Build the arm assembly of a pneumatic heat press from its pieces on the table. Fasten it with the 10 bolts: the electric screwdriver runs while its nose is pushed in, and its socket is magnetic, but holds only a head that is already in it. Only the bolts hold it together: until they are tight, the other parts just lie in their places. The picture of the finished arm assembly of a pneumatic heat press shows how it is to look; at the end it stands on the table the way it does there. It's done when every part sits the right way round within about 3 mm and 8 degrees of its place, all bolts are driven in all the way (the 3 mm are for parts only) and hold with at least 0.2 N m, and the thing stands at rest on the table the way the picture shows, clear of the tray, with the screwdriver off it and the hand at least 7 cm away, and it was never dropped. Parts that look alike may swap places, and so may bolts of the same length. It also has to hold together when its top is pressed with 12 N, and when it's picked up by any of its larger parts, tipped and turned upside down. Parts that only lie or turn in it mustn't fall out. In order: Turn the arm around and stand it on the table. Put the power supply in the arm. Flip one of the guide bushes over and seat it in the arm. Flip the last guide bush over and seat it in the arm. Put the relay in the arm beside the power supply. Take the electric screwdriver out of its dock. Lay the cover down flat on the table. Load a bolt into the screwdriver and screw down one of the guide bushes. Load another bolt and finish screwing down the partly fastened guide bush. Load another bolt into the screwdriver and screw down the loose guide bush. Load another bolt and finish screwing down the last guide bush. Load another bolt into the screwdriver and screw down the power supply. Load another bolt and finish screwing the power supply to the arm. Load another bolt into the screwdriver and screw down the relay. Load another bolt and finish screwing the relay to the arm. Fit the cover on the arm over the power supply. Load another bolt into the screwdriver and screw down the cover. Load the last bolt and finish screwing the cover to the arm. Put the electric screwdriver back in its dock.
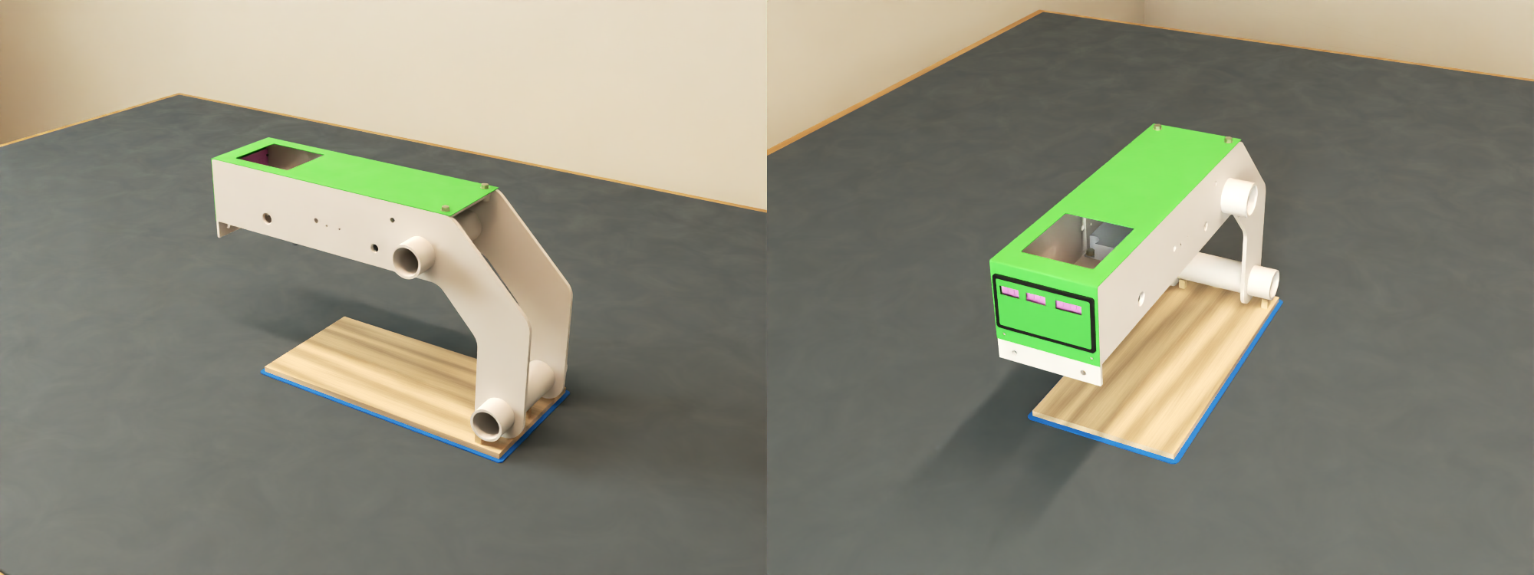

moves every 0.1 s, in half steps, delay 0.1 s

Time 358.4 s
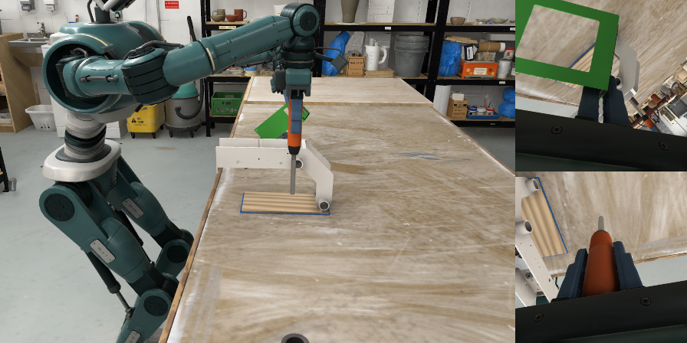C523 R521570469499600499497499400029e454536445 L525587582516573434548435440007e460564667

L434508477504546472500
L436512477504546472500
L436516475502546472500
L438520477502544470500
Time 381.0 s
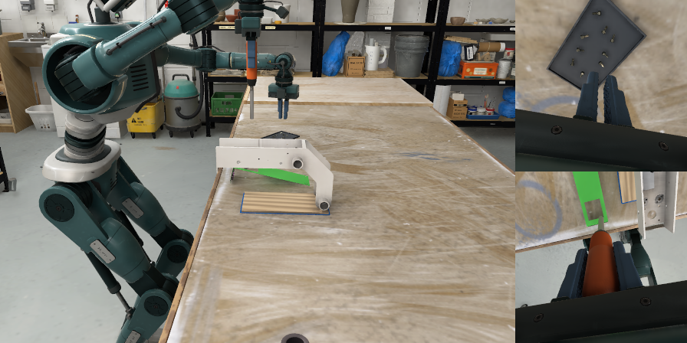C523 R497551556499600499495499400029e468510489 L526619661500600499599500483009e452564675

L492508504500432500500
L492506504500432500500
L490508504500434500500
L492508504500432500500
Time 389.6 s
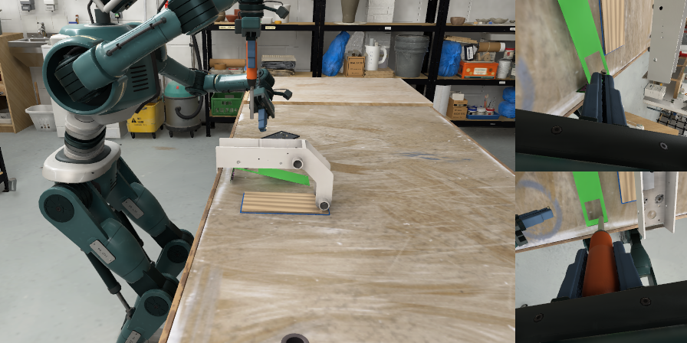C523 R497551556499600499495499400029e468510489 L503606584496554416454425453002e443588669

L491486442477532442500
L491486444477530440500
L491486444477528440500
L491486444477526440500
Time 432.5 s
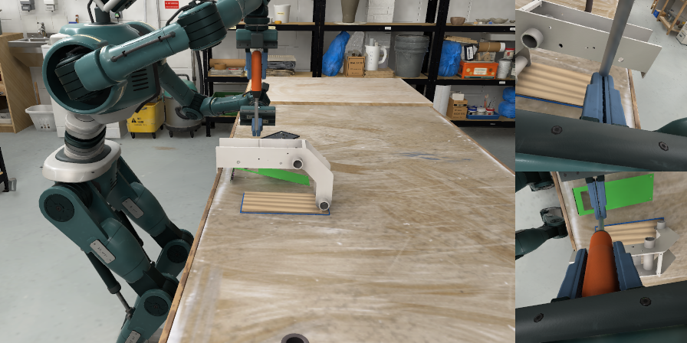C523 R501560558500600499600500504029e472519490 L500601557496523403400499504001e443604653

hold
hold
hold
hold
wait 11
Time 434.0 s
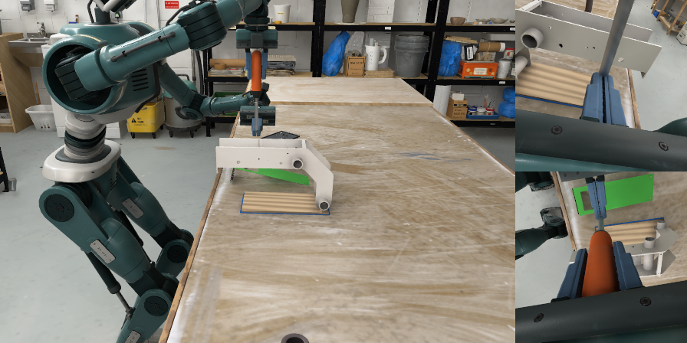C523 R501560558500600499600500504029e472519490 L500601557496523403400499504001e443604653

hold
hold
hold
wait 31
L500500500500500500514
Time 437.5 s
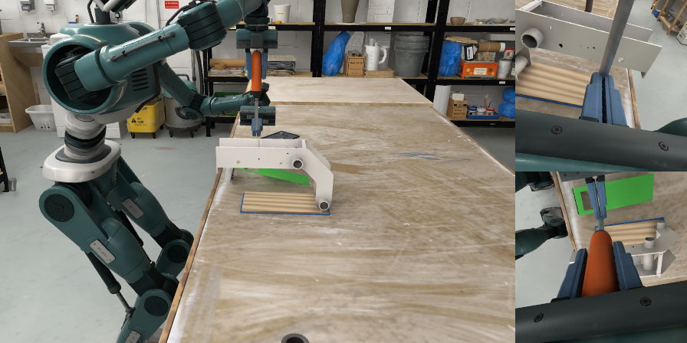C523 R501560558500600499600500503029e472519490 L500601557496523403400499504002e443604653

L500500500500500500508
hold
hold
L500500500500500500497
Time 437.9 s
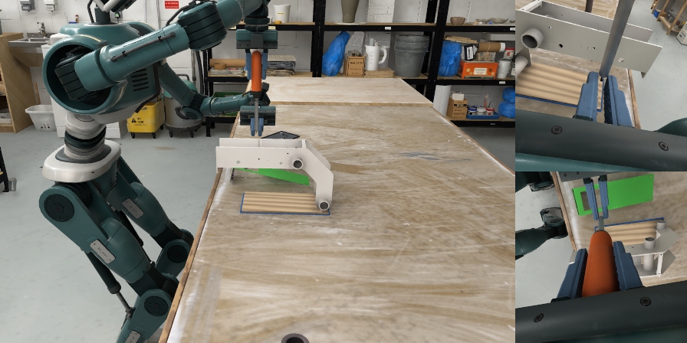C523 R501560558500600499600500504029e472519490 L500601557496523403400499504009e443604653

R500492500
R500484498500504500500
R500470494500516500500 L498502508500502500506
R498460486500530500500 L498504518
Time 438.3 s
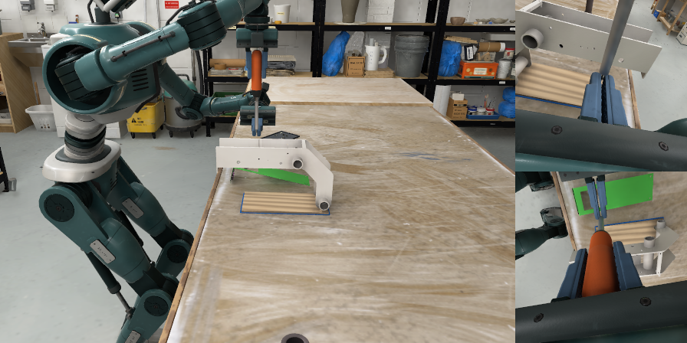C523 R501558557500600499600500501029e472517490 L500600557495523403400499504004e443604653

R494456476500544500500 L502506538504502494500e488496516
R490460466500558500500 L505510556510502488500
R490468458500566498500 L509516578520506480500
R489476452500570498500 L515520596526510474500
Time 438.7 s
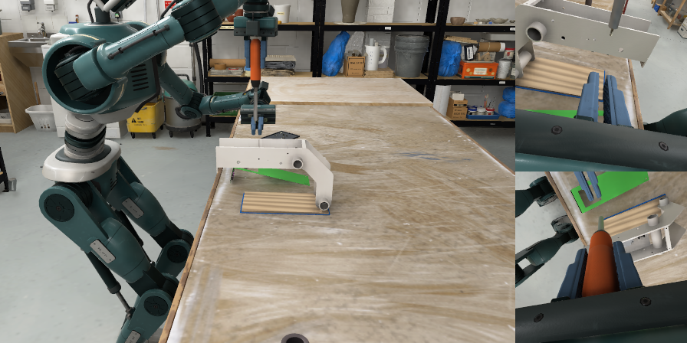C523 R500550551500600499594500466029e468512484 L500602566495528404400504506008e440601658

R487480450500570500500 L519522608532514466500
R485486448500570500500e473480452 L521524614536518462500
R485492448500570500500 L521528612538520464500
R487496446500570500500 L523528610538522464500
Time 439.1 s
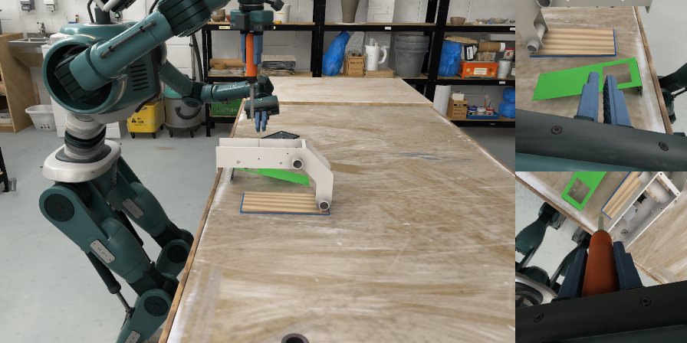C523 R497547540501600499565499424029e463509474 L505607590495552415406526521008e440591668

R487502448500570500500 L523526608538524466500
R487510450500570500500 L523526612538528468500
R488524460500562500500 L521524610538530470500
R492536472500552500500 L523526608538530472500
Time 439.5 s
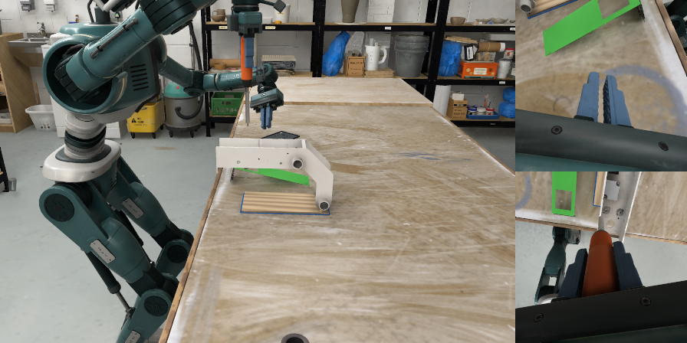C523 R494548529501600499520499402029e458509464 L510613613496574433420538546008e441583673

R496550488500538500500e494510482 L525526612540532474500
R500560500500522500500 L525526614540534478500
R500560508500510500500 L525526612538536480500
R500552512 L527526612540538482500
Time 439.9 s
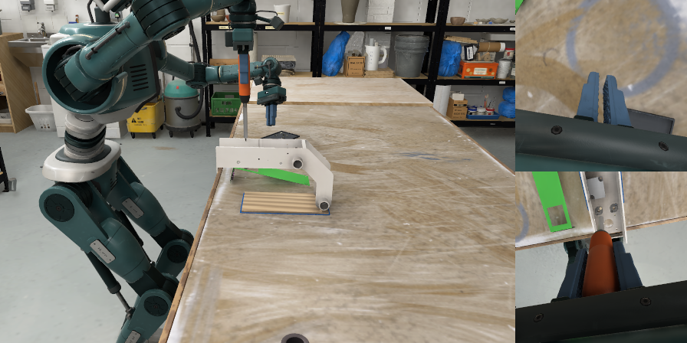C523 R493560527501600499496499400029e458512461 L515618637498590457441533573008e443577675

R500536510 L527528612540540484500
R500522506 L525534612540540486500
R500510504 L521544598536536490500
L519550584532532492500
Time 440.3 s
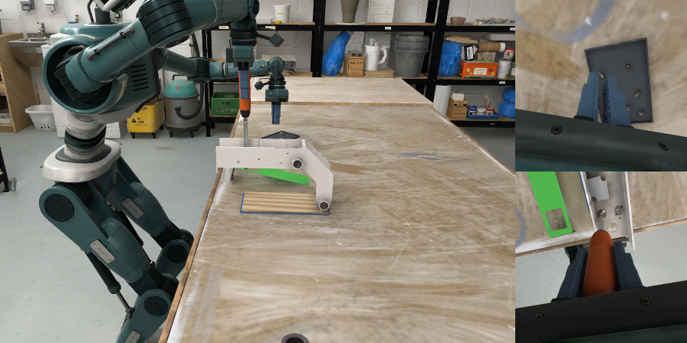C523 R493567529501600499495500400029e459514462 L521624661499599484468514594008e446574675

L513550558524526496500
L508546538518518496500
L504534516
L502522504504502498500
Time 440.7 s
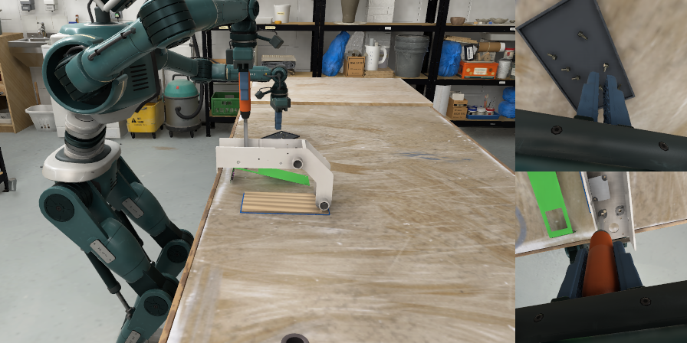C523 R493567529501600499496500400029e460514462 L523634672500600500484500599008e447575674

hold
hold
hold
hold
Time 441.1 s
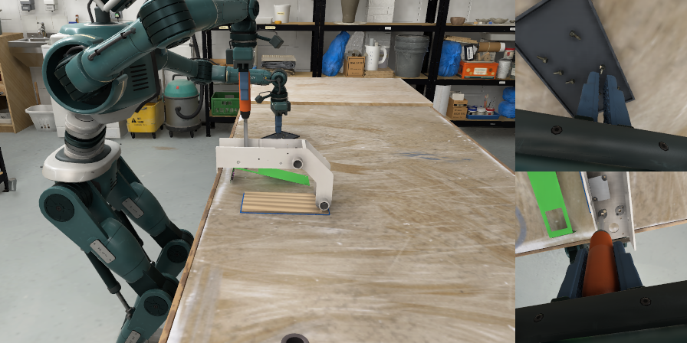C523 R493567529501600499496500400029e459514462 L523636672501600501484499599008e447575674

hold
hold
hold
hold
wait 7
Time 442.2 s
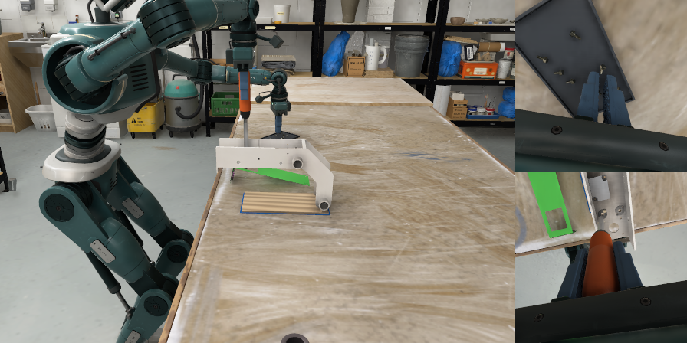C523 R493567529501600499496500400029e459514462 L523636672501600501484499599008e447575674

hold
hold
hold
hold
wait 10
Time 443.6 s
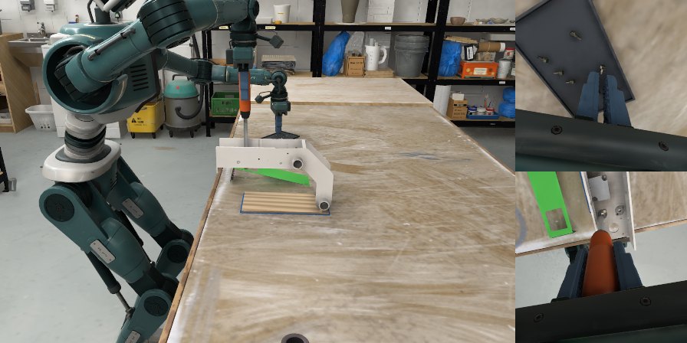C523 R493567529501600499496500400029e459514462 L523636672501600501484499599008e447575674

L500502500
R500500502 L500504500
R498504502 L500506500
R498506504 L500508500
R498504502 L500508500500500502500
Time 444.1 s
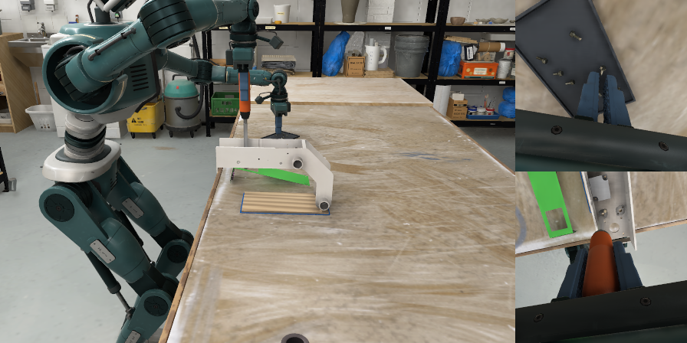C523 R493568530501600499496500400029e460514462 L524637672501600501484499599008e447576674

R500504500 L500508500498502502500
R500504500 L500508500
L500508500
L500508500
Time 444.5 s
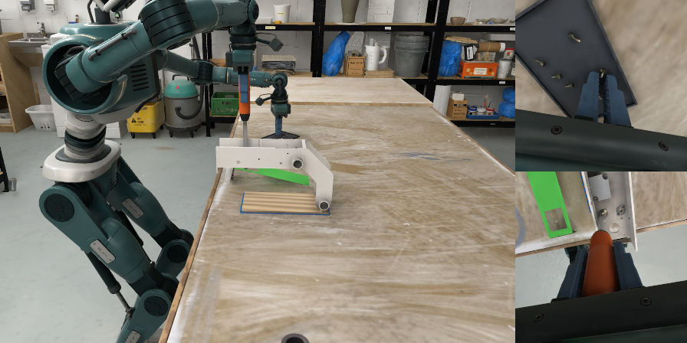C523 R493569530501600499496499400029e460515462 L524639672500600500485500599008e448576673

R498498502 L500506500
hold
R498498500 L500502500
R500498498
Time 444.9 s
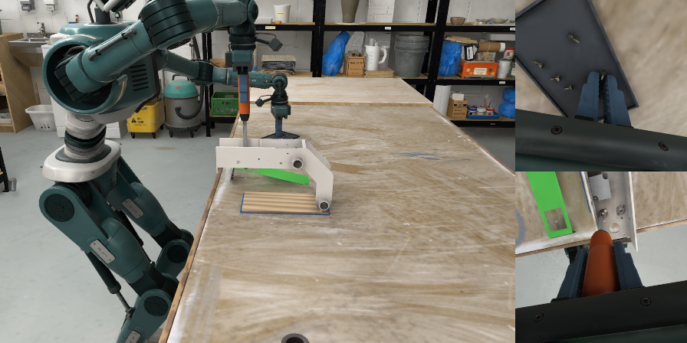C523 R493569530501600499496499400029e460515462 L524639672500600500485500599008e448577673

hold
R502498498
R504500500
hold
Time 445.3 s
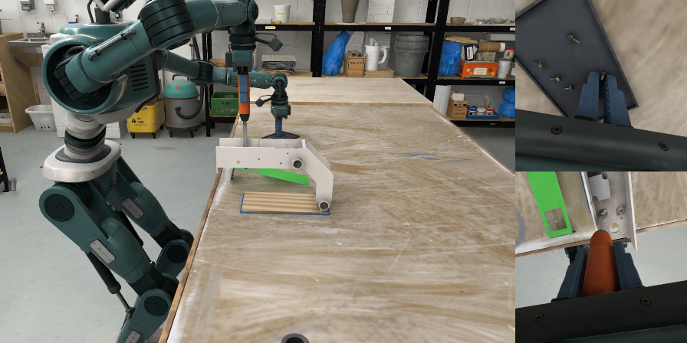C523 R493569529501600500496500400029e460515462 L524639672500600500485500599008e448577673

R500502502
hold
hold
hold
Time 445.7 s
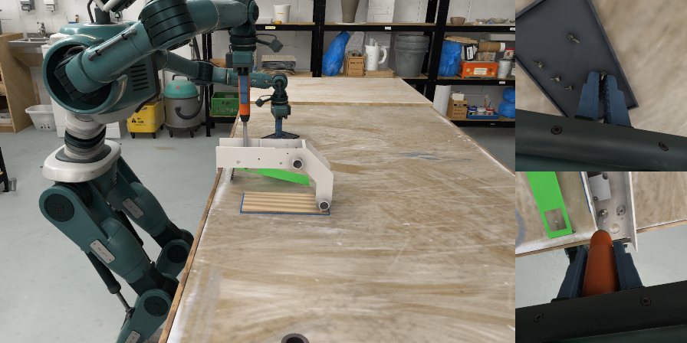C523 R493569530501600499496499400029e460515462 L524639672500600500485500599008e448577673

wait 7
R500500500
hold
R500502500
R500504500
R500506500 L500502500500500500492
R500508500
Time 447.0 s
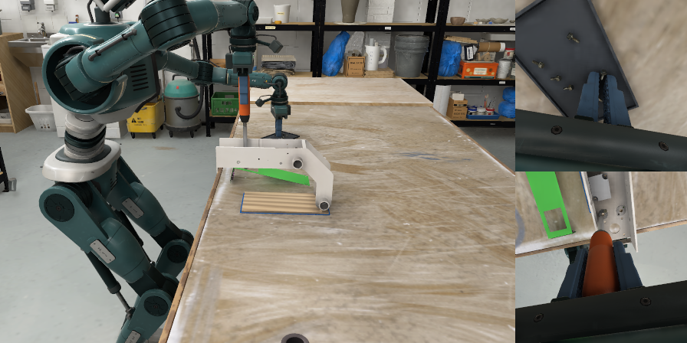C523 R493570530501600499496499400029e460515462 L524639672500600500485500599003e448577673

R500510500 L500500498
R502510500
R502510500
R502510500
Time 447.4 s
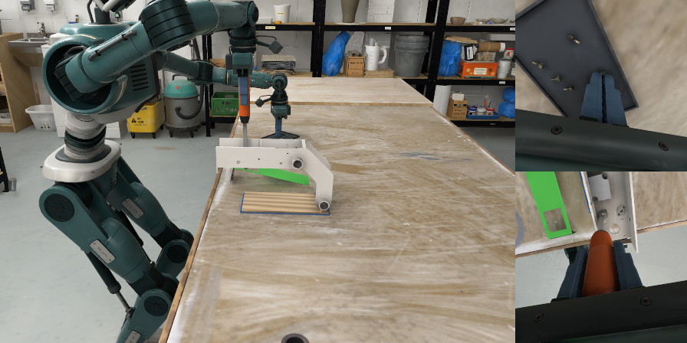C523 R493571530500600499496499400029e460516462 L523639672500600500485500599002e448577673

L500496500
R500510500 L500486500
R500510500 L498472494496496502500
R500510500 L494458480490490502500
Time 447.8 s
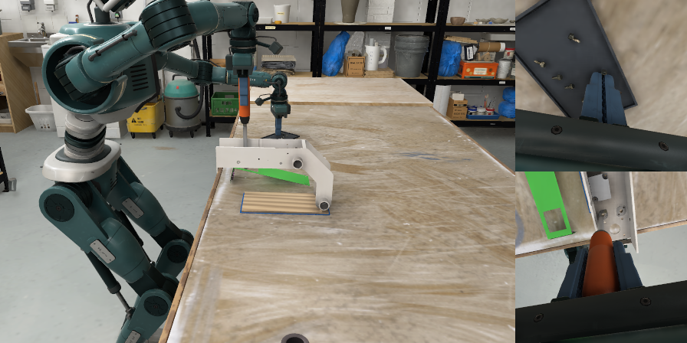C523 R493571530501600499496499400029e460516462 L523636672500600499484501599002e447576673

R500512500 L492450462484484502500
L489446440478476504500e492500506
Re498498500 L485448420472470508500
L481456404466468510500
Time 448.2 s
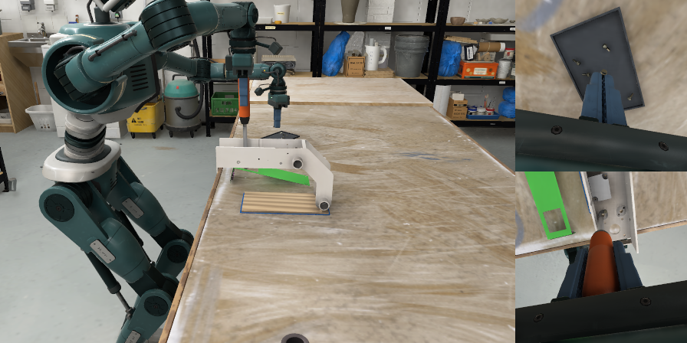C523 R493571530501600499496499400029e460515462 L520626660499599484468515594002e446575675

R500512500 L481462398464466510500
L479466394464466514500
L479468392466466516500
L479472392466466518500
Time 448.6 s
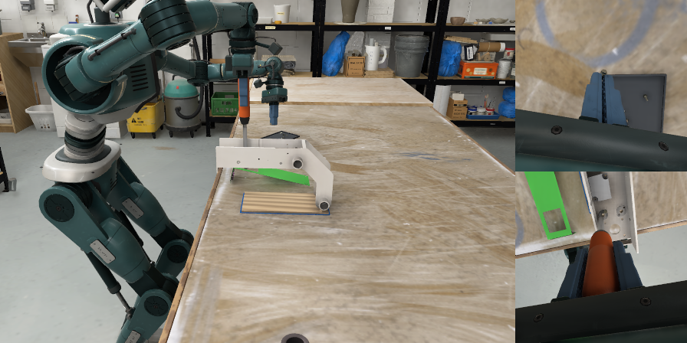C523 R493571530501600499496499400029e460515462 L516618638498592460444532577002e444578675

L479476392464468520500
R500512500 L479476392464470522500
L479474392466470524500
L479474392466472526500
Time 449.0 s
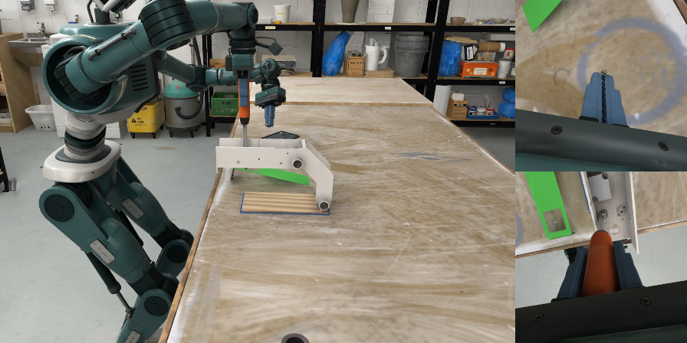C523 R493571530501600499495499400029e460515462 L511613615496578438424538552002e443583672

L479474394466474526500
L479474392466476528500
L481474392466476530500e498544466
L481474392466478532500
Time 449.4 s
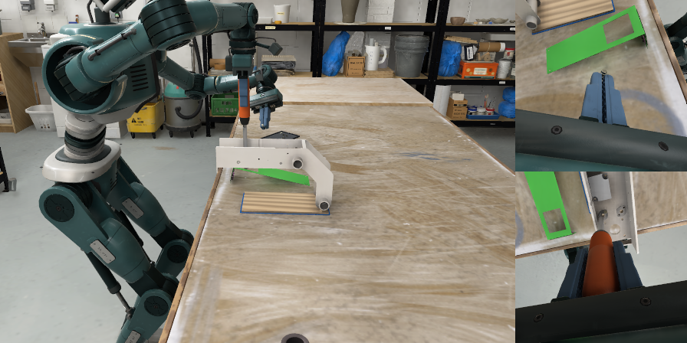C523 R493572530501600499496499400029e460515462 L506608592496560420409531528002e442591667

L483474392466480532500
L485478392466482532500
L485482396468486534500
L485484410472488530500
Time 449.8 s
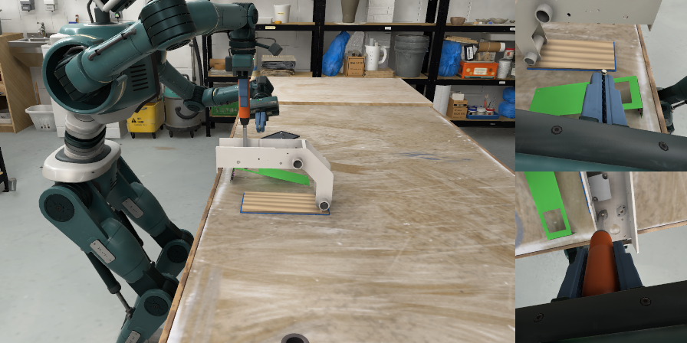C523 R493572530501600499496499400029e460515462 L502603568495537407401512510002e443600657

L489488430478490524500
L491490452484494518500
L494494472490498510500
L498498488494498504500
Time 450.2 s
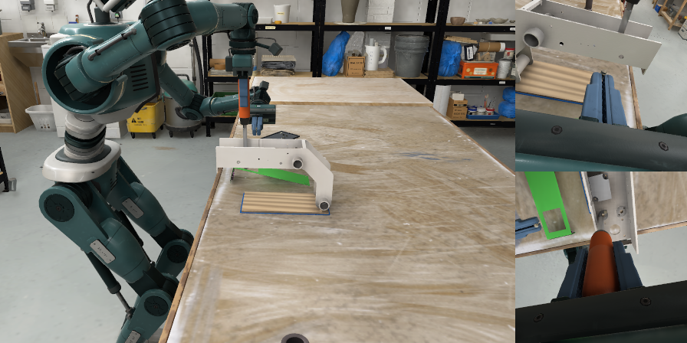C523 R493572530501600499497499400029e460515462 L500600557495524403400500505002e442605651

hold
L502500500500500500500
hold
hold
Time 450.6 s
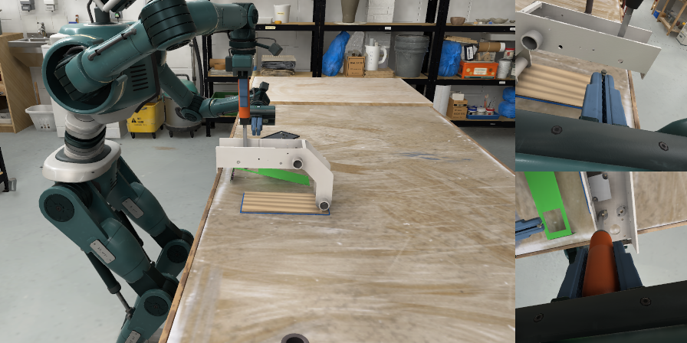C523 R493572530501600499496499400029e460515462 L500600557496523403400499504002e442605651

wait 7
R500506500
R500502500
R500494500
R500482500
